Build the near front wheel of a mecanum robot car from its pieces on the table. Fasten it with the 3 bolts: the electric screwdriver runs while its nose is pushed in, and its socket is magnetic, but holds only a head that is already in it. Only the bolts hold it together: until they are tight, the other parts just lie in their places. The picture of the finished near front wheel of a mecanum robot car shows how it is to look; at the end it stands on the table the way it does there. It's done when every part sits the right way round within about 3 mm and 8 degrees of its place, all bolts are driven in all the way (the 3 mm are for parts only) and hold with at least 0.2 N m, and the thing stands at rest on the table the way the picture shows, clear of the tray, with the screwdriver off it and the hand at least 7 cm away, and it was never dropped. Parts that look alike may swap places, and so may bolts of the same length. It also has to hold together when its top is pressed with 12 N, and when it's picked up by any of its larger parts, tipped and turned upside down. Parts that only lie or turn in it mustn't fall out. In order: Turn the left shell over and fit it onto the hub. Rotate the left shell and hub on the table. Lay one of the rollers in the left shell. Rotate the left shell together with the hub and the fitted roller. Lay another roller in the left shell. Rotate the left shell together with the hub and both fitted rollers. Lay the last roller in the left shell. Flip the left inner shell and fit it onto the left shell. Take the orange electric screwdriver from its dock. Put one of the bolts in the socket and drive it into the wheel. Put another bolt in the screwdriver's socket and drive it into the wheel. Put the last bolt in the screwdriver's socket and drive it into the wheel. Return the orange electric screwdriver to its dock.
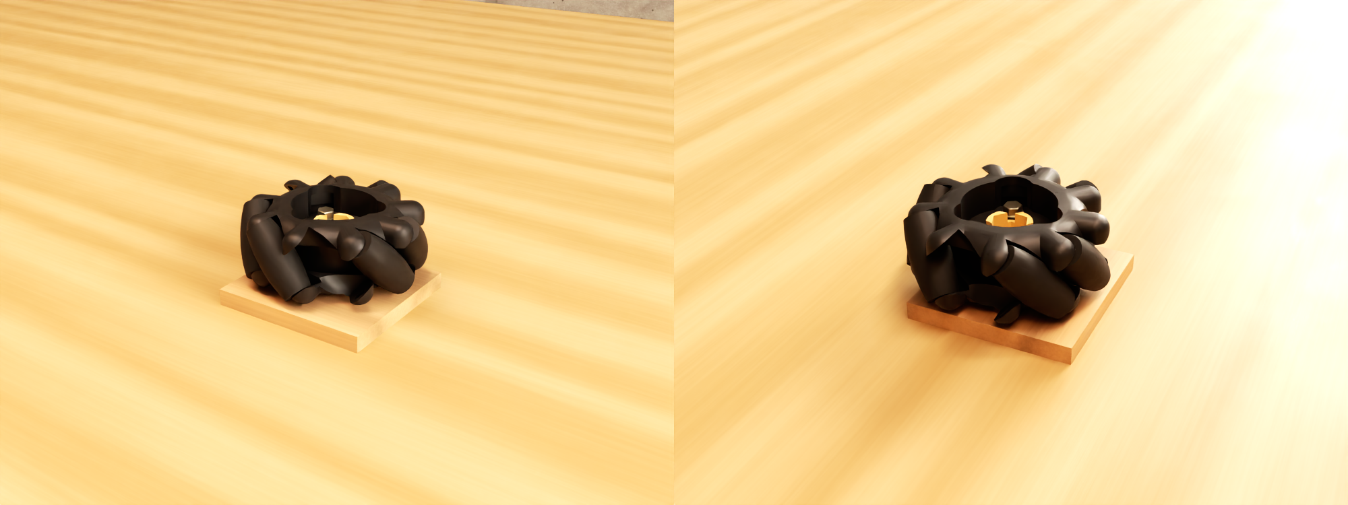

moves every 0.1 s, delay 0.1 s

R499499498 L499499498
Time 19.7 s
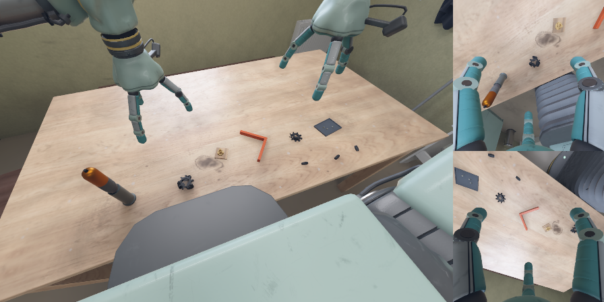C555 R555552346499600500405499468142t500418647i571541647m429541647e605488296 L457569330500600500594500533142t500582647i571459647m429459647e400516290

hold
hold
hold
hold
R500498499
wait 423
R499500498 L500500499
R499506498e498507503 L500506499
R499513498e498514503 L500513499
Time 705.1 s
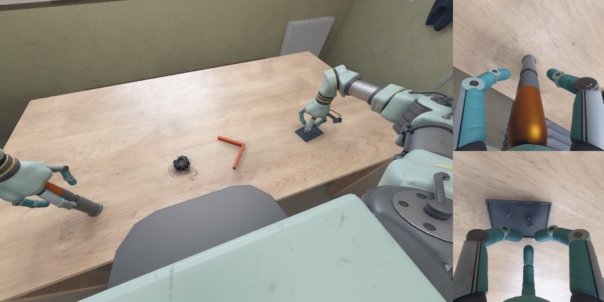C555 R598634382499600500400499496023t500480632i517510632m483510632e619561316 L387608289498600500503500600070t500543647i537479646m463478646e361532226

L500503499
L500499499e500499502
hold
hold
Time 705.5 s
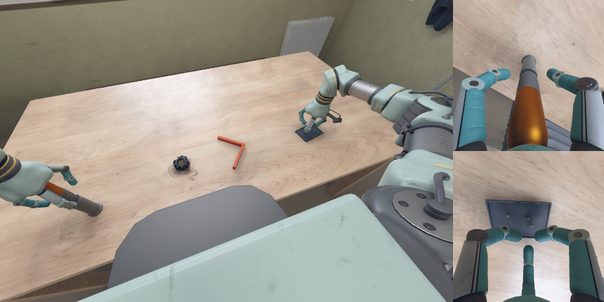C555 R598634382499600500400499496023t500480632i517510632m483510632e619561316 L386608289498600500503500600070t500543647i537479646m463478646e361533226

hold
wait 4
Lt500494500i495503500m505503500
Lt500488500i490506500m510506500
Lt500487500i490506500m510506500
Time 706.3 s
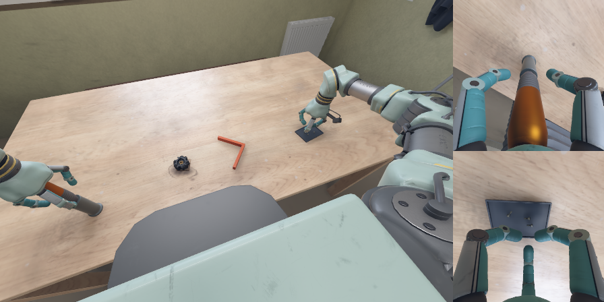C555 R598634382499600500400499496023t500480632i517510632m483510632e619561316 L386608289498600500503500600065t500540647i535480647m465479647e361533226

L500499498t500487500i490506500m510506500
Lt500487500i490506500m510506500
Lt500488500i490506500m510506500
Lt500494500i491505500m509505500
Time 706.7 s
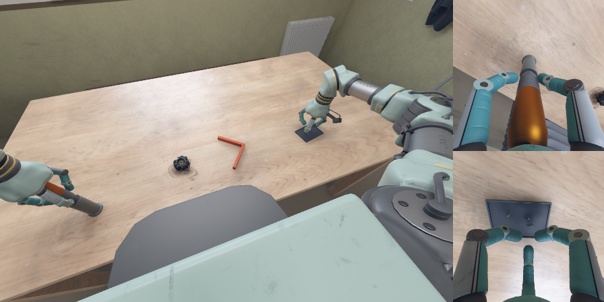C555 R598634382499600500400499496023t500480632i517510632m483510632e619561316 L386608289498600500503500600036t500525647i523487647m477487647e361533226

Lt500495497i496502498m504503498
Lt500485491i484509490m516510490
Lt500476487i474515482m526516482
Lt500474486i472516481m529517480
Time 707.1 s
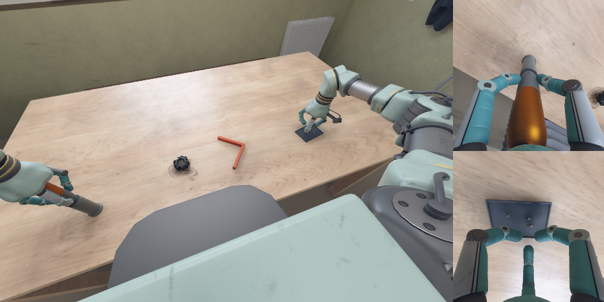C555 R598634382499600500400499496023t500480632i517510632m483510632e619561316 L386608289498600500503500600030t500523646i520489646m480488646e361533226

Lt500474486i472516481
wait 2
Li473517481
hold
Lm528517480
hold
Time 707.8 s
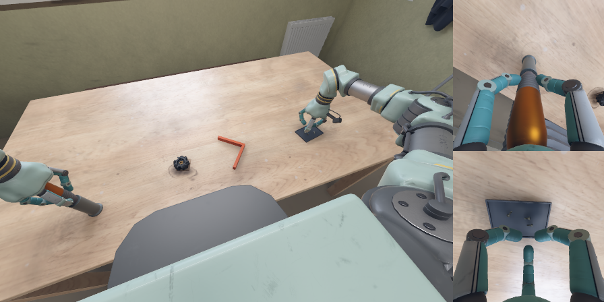C555 R598634382499600500400499496023t500480632i517510632m483510632e619561316 L387609289498600500503500600029t500522646i519489645m480488646e361533225

hold
hold
hold
hold
hold
Lm528518480
hold
hold
hold
hold
hold
hold
hold
hold
Li473517481
hold
Lm527518480
hold
hold
hold
hold
hold
hold
hold
hold
Li473518481m527519480
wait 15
Li474518481
hold
hold
Lt500475487
hold
hold
hold
hold
hold
hold
Lm527519480
hold
hold
hold
hold
hold
hold
Li474519481
hold
hold
Lm527520480
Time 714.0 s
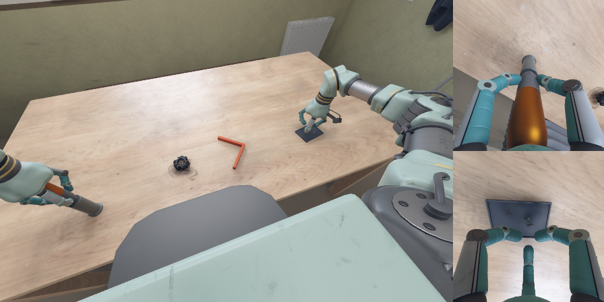C555 R598634382499600500400499496023t500480632i517510632m483510632e619561316 L387609289498600500503500600029t500523646i520489645m480489646e361533226

Li474518481
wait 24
R500498499500497500500 L500495499
R499498499499494500500 L500489499
R498498499498487499500 L500479499
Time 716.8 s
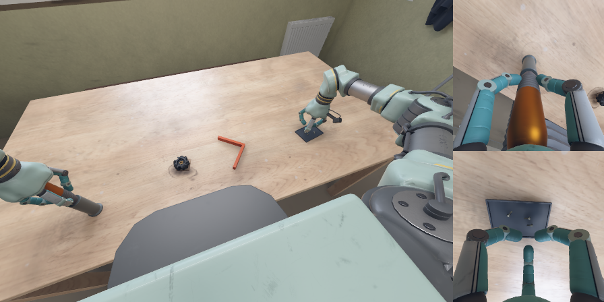C555 R598634382499600500400499494023t500480632i517510632m483510632e619561316 L387608289498600500503500600029t500523646i520489645m480489646e361533226

R497499499496480499500 L500467499
R497499499495475499500 L501458499
R497499498495473499500 L501454498
R497498499496476499500 L501452498
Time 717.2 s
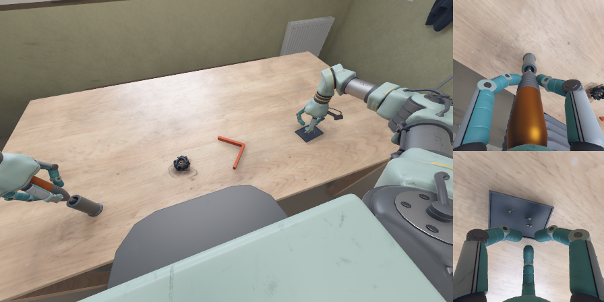C555 R597634382500600495404499473023t500480632i517510632m483510632e617561318 L387598289498600500503500600029t500523646i520489645m480489646e361530224

R497499498497481499500 L501451498
R498499499498488499500 L502452500
L504454501
L513463506500500499500m526520480e507478510
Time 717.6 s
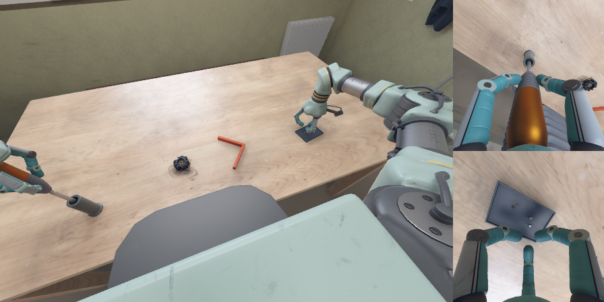C555 R597634382503600492412499453023t500480632i517510632m483510632e615560320 L387583289498600500503500600029t500523646i520489645m480489646e363524223

L523473512501500498500
L536486520501500497500
L545495526501500496500
L551502530501500495500i475519482
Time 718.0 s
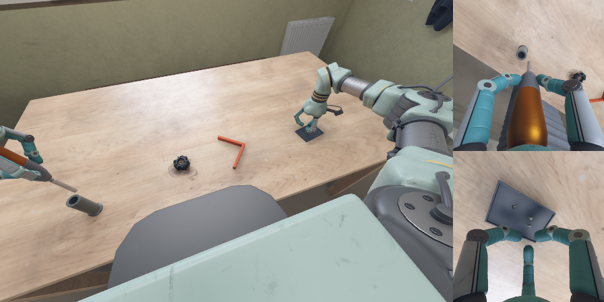C555 R597634382503600492412499452023t500480632i517510632m483510632e615560320 L395575294500600501503499600029t500523646i519489645m480489645e365518227

L554505531502500495500
L555506532502500495500m527519480
L555506532502500495500e518497551
L555506532502500495500
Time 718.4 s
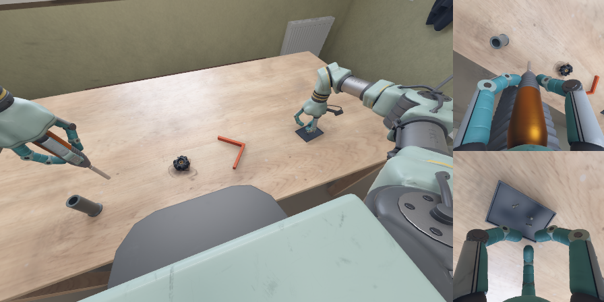C555 R597634382503600492412499452023t500480632i517510632m483510632e615560320 L413577304505600502503498600029t500523646i519489645m480490645e369515243

L555506533502500495500
L555506532502500494500
L554506532502500494500
L554506532502500494500i475520481
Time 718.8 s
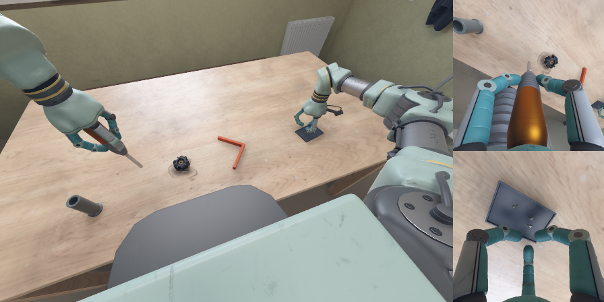C555 R597635382503600492412499453023t500480632i517510632m483510632e615560320 L431580316510599504503496600029t500523646i519489645m480490645e376515260

L554506532502500495500m527518480
L554506532503500495500e534506544
L554505531503500495500
L553505530502500495500
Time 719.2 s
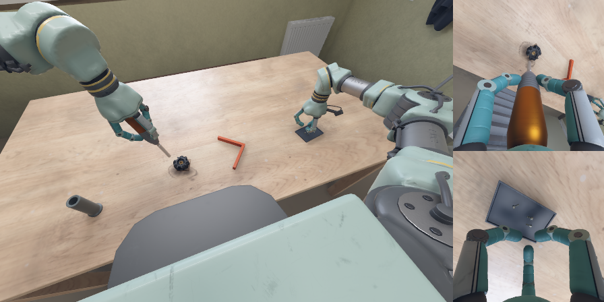C555 R597635382503600492412499453023t500480632i517510632m483510632e615560320 L449582327516599506503494600029t500523646i519489645m480490645e386518275

L550505529502500495500
L542504524502499496500
L531502518
L519500510501500498500i475521481
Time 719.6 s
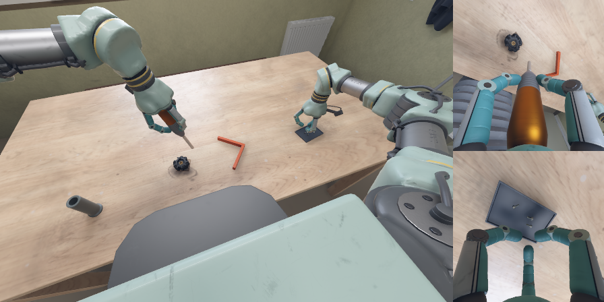C555 R596635382503600492412499453023t500480632i517510632m483510632e614560320 L465585337521598507502492600029t500523646i520489645m480490645e397521287

hold
hold
hold
hold
hold
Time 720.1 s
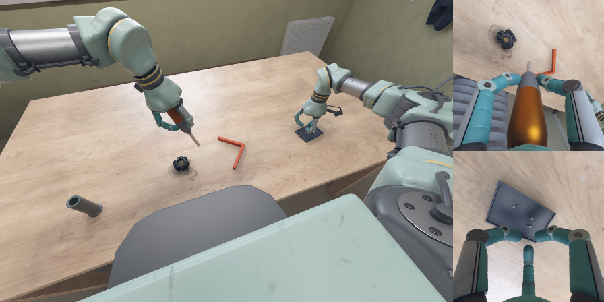C555 R596635382503600492412499453023t500480632i517510632m483510632e614560320 L469585339522597508502492600029t500523646i520489645m480490645e401522290

hold
hold
L499497498
Li475521481
hold
hold
Lm527517481
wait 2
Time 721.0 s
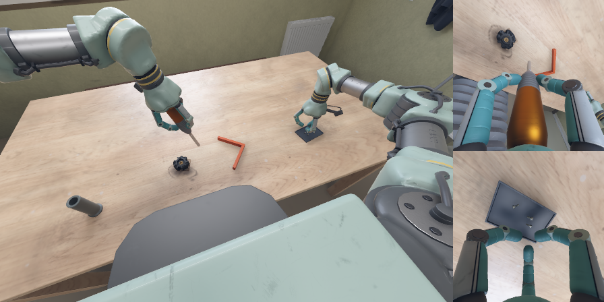C555 R596635382503600492412499453023t500480632i517510632m483510632e614560320 L469585339522597508502492600029t500523646i520489645m480490645e401522290

hold
hold
Lm526518481
hold
hold
hold
hold
hold
hold
hold
hold
hold
hold
hold
Li475520481
hold
hold
hold
hold
hold
hold
hold
hold
hold
hold
hold
Lm526519481
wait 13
Li474520481
hold
R500499498t500505501i496498501m504498501
R501500498
